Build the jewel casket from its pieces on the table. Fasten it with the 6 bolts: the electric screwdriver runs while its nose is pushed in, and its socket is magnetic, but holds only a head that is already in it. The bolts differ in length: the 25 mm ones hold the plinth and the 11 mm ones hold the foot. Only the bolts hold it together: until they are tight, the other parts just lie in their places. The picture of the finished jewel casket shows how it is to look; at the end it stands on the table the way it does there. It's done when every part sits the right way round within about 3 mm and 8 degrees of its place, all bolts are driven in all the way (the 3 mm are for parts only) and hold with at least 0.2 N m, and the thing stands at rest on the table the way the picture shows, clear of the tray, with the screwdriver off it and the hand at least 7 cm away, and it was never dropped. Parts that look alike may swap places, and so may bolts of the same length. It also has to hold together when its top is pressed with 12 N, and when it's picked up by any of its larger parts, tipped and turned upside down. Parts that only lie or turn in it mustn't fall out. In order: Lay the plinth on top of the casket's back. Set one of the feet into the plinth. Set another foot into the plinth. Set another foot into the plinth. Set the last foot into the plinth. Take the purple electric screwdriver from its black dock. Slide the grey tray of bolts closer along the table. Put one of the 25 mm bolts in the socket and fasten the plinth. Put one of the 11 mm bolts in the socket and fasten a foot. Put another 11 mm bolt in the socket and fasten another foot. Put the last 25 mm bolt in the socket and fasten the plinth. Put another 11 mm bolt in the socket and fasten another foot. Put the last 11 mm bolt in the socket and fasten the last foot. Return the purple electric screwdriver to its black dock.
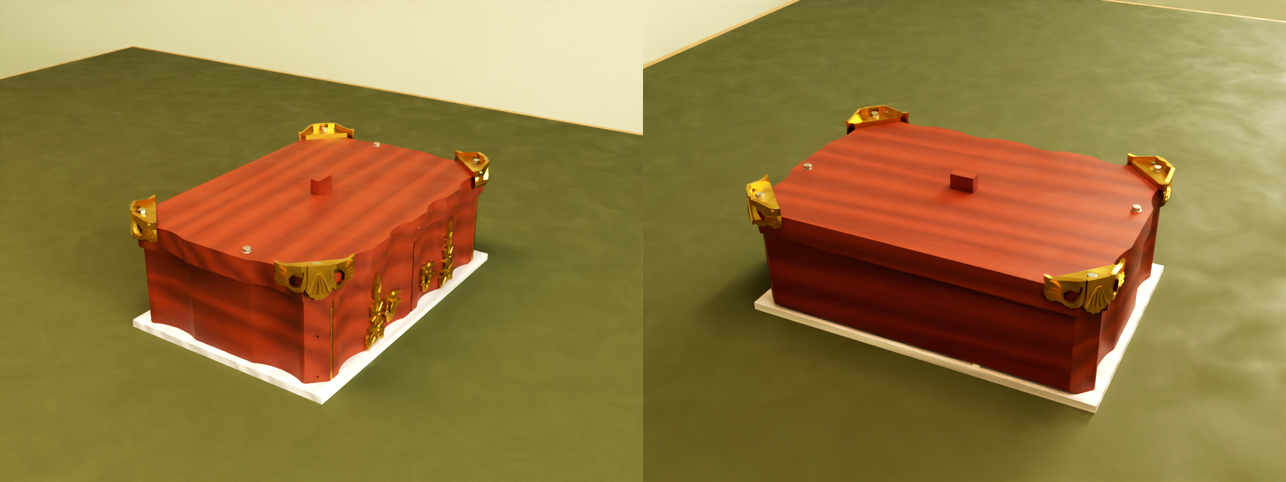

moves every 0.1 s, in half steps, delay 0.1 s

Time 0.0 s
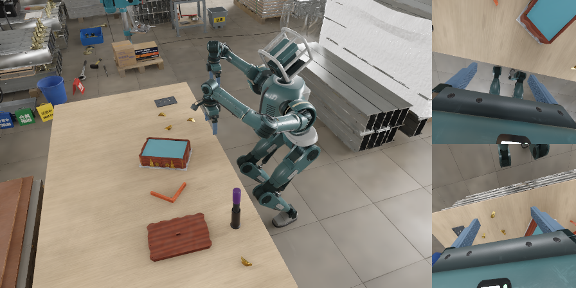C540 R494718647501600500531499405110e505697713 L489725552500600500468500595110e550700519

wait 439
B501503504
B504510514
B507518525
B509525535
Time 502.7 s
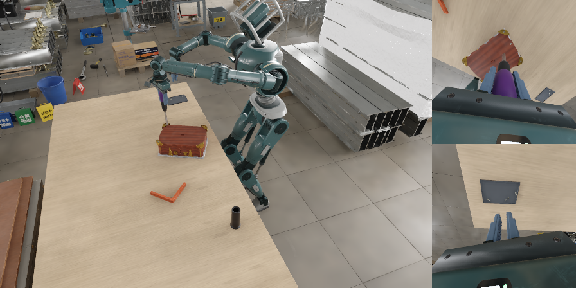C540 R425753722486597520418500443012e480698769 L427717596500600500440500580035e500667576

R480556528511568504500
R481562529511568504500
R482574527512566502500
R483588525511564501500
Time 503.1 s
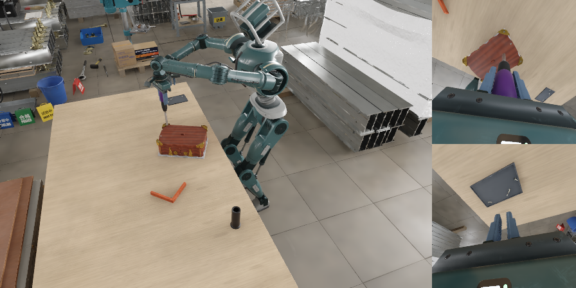C540 R420764728497594533401500489012e474703763 L427717596500600500440500580035e500667577

R484590521509554500500
R488582516507542499500
R491566511504530500500
R493548508504522500500
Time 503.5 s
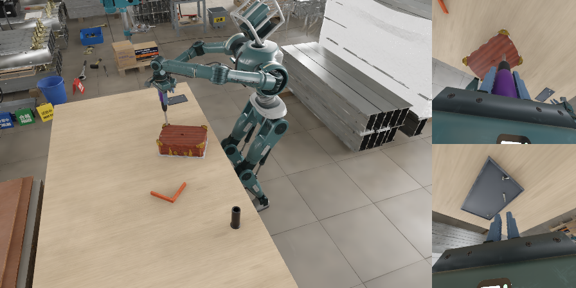C540 R417782733512592538404500530012e469711753 L427717596500600500440500580035e500667577

R495528504502512501500
R499512502
R499502502
R499498502500500500500
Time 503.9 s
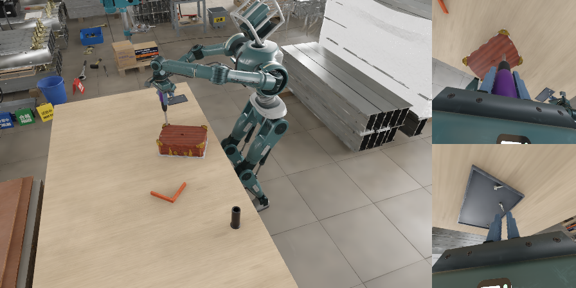C540 R416789734516591538408500539012e468714749 L427717596500600500440500580035e500667577

hold
hold
R501500498
hold
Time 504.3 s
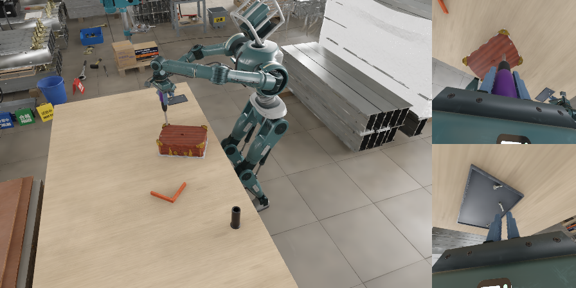C540 R416789734516591538408500540012e468714749 L427717596500600500440500580035e500667577

hold
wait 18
R498502499
R498504496
R498506495
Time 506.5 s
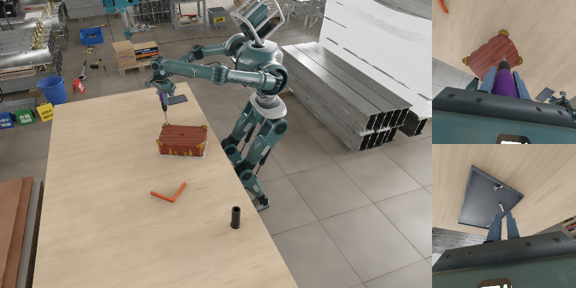C540 R416789734516591538408500539012e468714749 L427717596500600500440500580035e500667577

R498508492502498501500
R498508492
R498510495
R500512500
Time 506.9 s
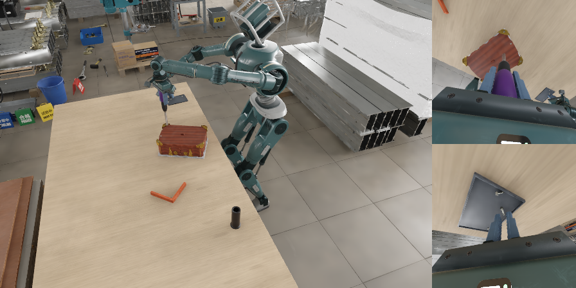C540 R415791732515591539408499539012e467715747 L427717596500600500440500580035e500667577

R500512500
R500512500
R500512500
R500500500
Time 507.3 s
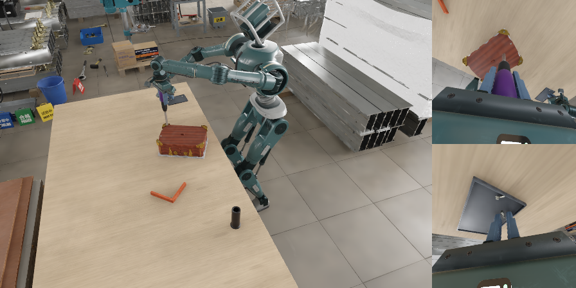C540 R415793732515591539408499539012e467716746 L427717596500600500440500580035e500667577

hold
hold
hold
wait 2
R502500501500500500495
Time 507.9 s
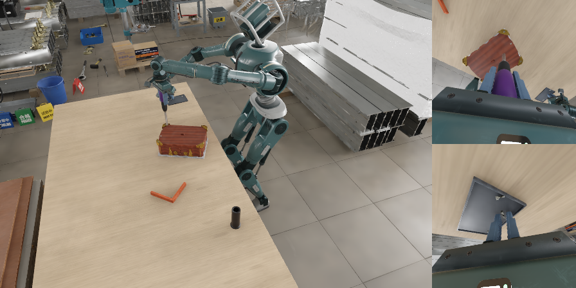C540 R415793732515591539408499539012e467716746 L427717596500600500440500580035e500667577

hold
hold
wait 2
R498500499
R498500496
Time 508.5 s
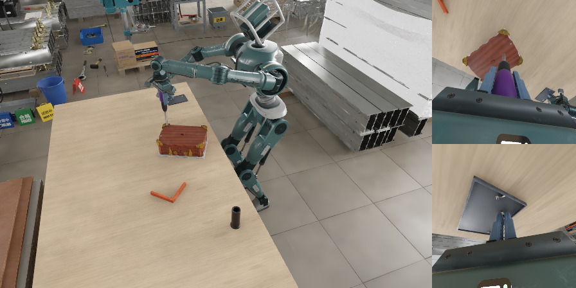C540 R415793732515591539408499539004e467716747 L427717596500600500440500580035e500667577

R498500495
R498500495497500501500
R498500496487500506500
R498502499473500510500
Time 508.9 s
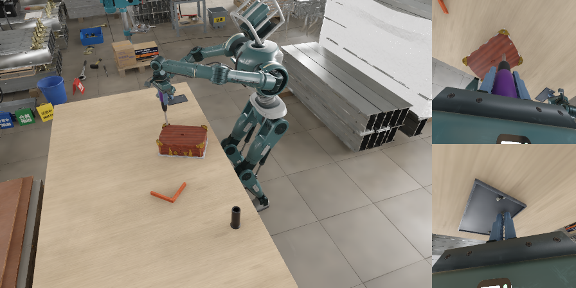C540 R415793731515592537408499539004e467716746 L427717596500600500440500580035e500667577

R502502501465500513500
R501502498463500516500
R501502498463500516500
R499504497464500514495
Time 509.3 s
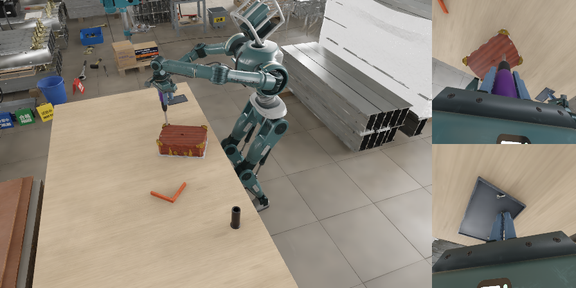C540 R415794731505599514408499539004e473715757 L427717596500600500440500580035e500667577

R498502499474500509500
hold
R500500500497500501500
hold
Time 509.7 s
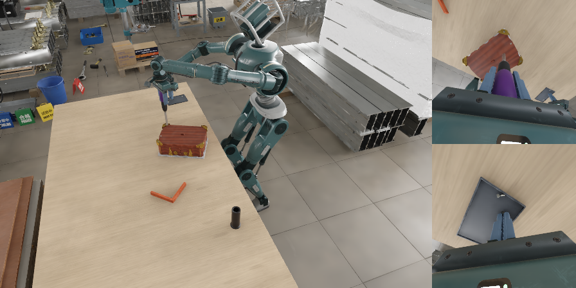C540 R414794730499600500408500539002e478714763 L427717596500600500440500580035e500667577

hold
hold
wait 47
R501488498 L504494514
R503470495499500502500 L507486532
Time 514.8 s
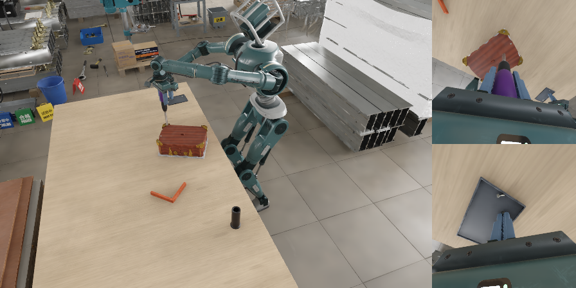C540 R415794730499600499408499539001e478714763 L427717596500600500440500580035e500667577

R507458472488496505500 L515488559
R514460439477492508500 L520498583
R519468410466490511500 L523518593
R521474395461488512500 L525538594
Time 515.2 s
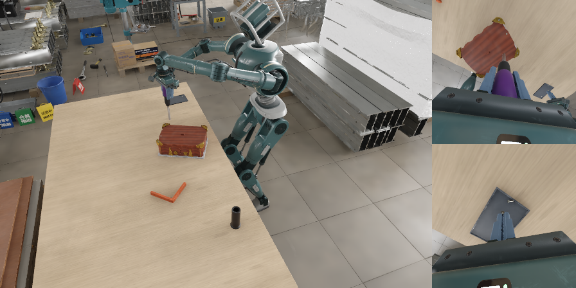C540 R417786722495599488407499536001e480711766 L430716610500600500440500580035e500665579

R522480393456486512500 L522554579
R523482391454486513500 L517558560
R524484389454486513500 L512554544
R523482391453486510500 L509544528
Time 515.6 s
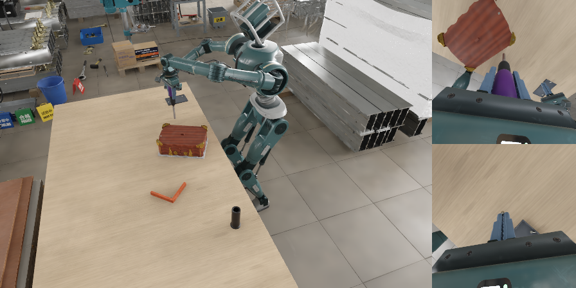C540 R421781699488590458404500526001e483712768 L435728626500600500440500580035e498667583

R525484390451486509500 L506528515
R525488390451486509500 L503512506
R524490392452486507500
R523490394453486506500
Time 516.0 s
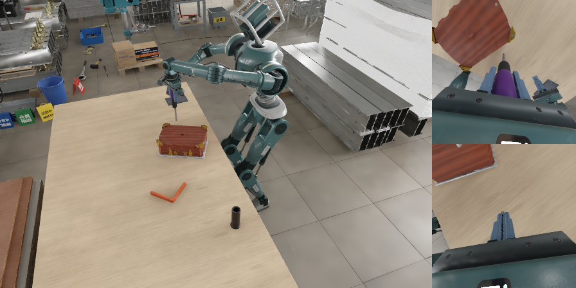C540 R426778675489569428401501516001e483718766 L436733629500600500440500580035e496670584

R525490395453486506500
R527490396451486505500
R529492397452486503500
R529496399455488502500
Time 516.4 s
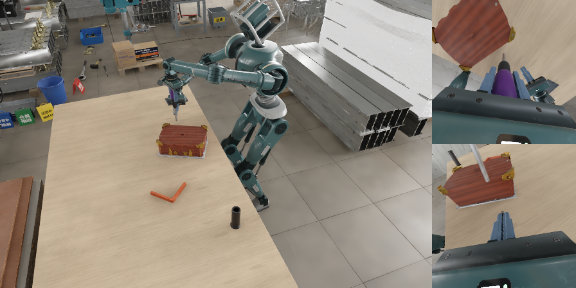C540 R431776653496540408400501505001e484733757 L436733629500600500440500580035e496670584

R526500409461488501500
R523500423466490499500
R519500437472492500500
R515504453479494500500
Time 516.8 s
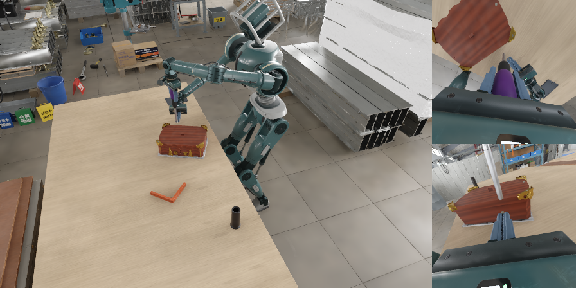C540 R436776635503513401400501497001e487749740 L436733629500600500440500580035e496670584

R508502470488496500500 L500498500
hold
R501500498500500500500
hold
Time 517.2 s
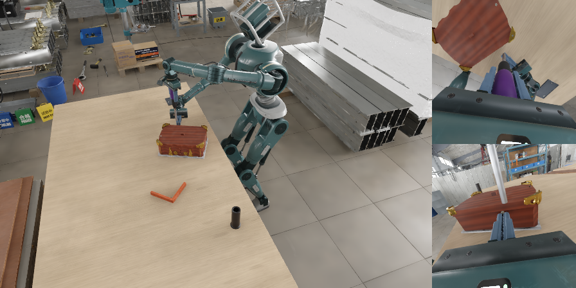C540 R438777629506505400400501494001e489753732 L436733629500600500440500580035e496670584

R500500500
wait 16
L503502502
L509510505
L512516507
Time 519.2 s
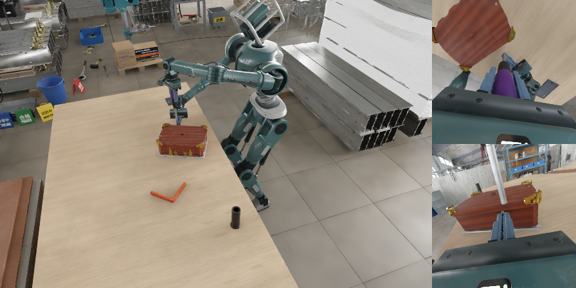C540 R438777629506506400400501494001e489753732 L436733629500600500440500580035e496670584

L510516506e500498500
L505512503
L500506500
L499500497
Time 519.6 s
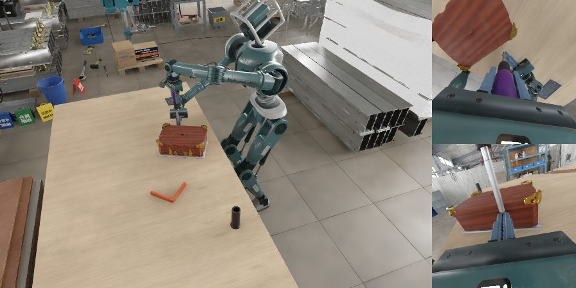C540 R438777629506506400400501494001e489753732 L438737630500600500440500580035e496670584

L502498497
L504500500
L502500504
R500498500 L500500504498500499500
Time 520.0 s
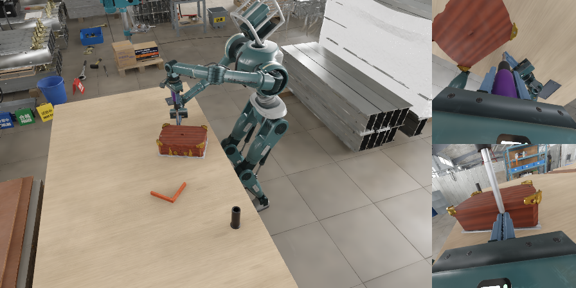C540 R438777629506506400400501494001e489753732 L438737630499600500440500580035e497671583

L498498503
L497500501
L499500497
L501500498500492500500
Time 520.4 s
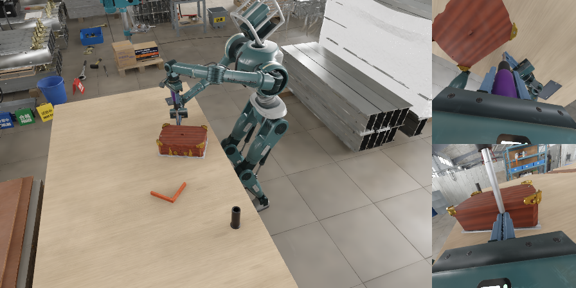C540 R438777629505506400400501495001e489753732 L438737630500600499440501580035e496671584

L503500499500476500500
L502500501500464500500
L500498504500460500500
L500498504500460500500
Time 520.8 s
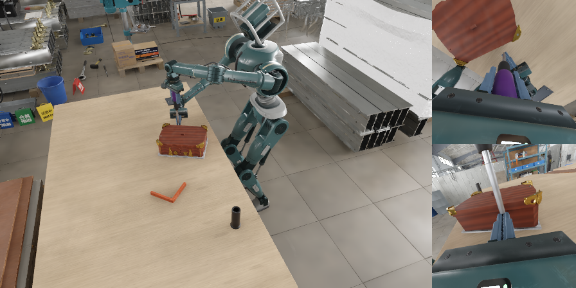C540 R438776629506506400400501494000e488753732 L438737630500600499426500567034e496670584

L499498502500462500500
L499496497503462499500
L500498496500460500500
L504498498500460500500
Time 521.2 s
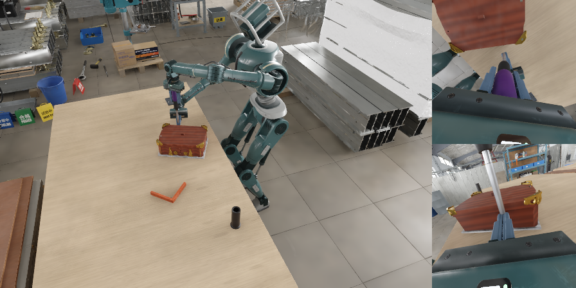C540 R438776629506506400400501494001e489753732 L438737630500600500410500543035e496670585

L504498500500462500500
L503498502498462499500e502488508
L500498504498460499500
L498498503499460497500
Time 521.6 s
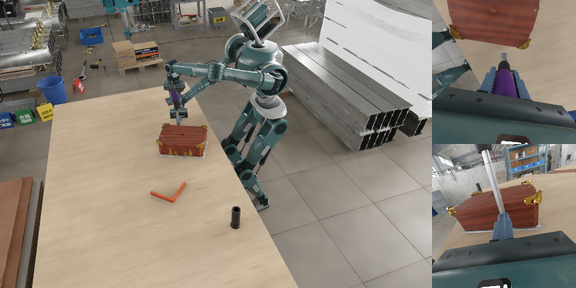C540 R438777629506506400400501494000e489753732 L438737630500600500401500516035e497668585

L498498499501462498500
L501498498500462500500
L503498499500460500500
L504500500500460500500
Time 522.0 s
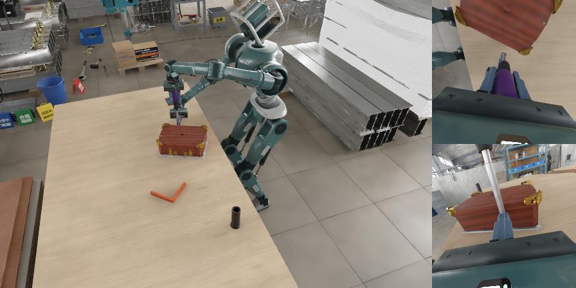C540 R438776629506506400400501494000e489753732 L438737630500600500401500487035e497667586

L502498501501462498500
L500498500501474498500
L501498503501494498500
L502500501500506500500
